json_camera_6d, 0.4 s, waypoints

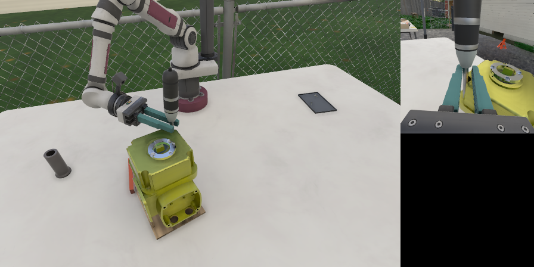R -72 -21 570, 91 35 -23, -41 61 -68, 17. Camera 561, -4 -76 -65
{"arm": {"position": [-0.072, -0.021, 0.570], "rotation": [0.099, -0.712, -0.695, -0.408, 0.608, -0.681], "gripper": 0.017}}

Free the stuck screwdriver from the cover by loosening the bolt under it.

{"arm": {"position": [-0.075, -0.021, 0.570], "rotation": [0.077, -0.690, -0.720, -0.640, 0.519, -0.566], "gripper": 0.017}}
